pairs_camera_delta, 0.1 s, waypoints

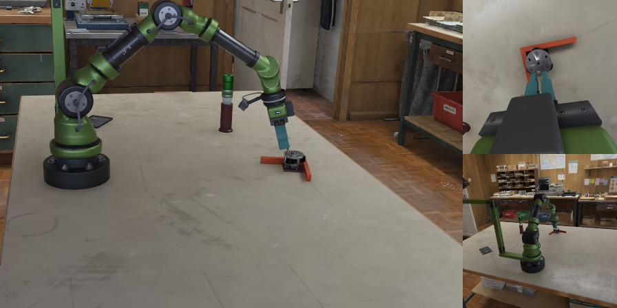R 147 -31 1741, 22 91 34, 0 35 -94, 11. Camera 633, 5 -94 -34

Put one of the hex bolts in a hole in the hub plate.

position x=-2 y=+1 z=-2 rotation rx=-0.3 ry=+0.1 rz=-0.2 grip=-11
